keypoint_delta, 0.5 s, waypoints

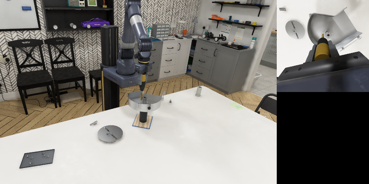R 49 468 1034, 0 100 0, 65 0 76, 36. Base. Camera 776, 2 46 89, 100 -5 0

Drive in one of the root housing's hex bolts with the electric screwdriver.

R500520500523500527476500473 B500500500
